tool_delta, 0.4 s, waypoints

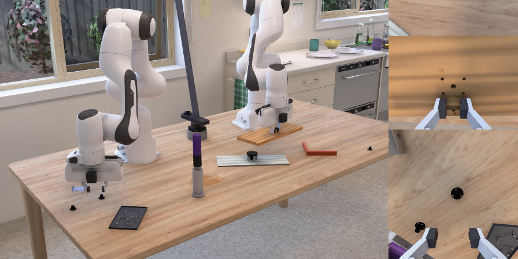R -371 709 1492, 0 100 0, 100 0 -1, 45. L 341 645 1917, 0 100 0, 75 0 66, 18. Camera 768, -1 31 95, 100 2 0

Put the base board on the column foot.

R500500500 L538433505500500557482
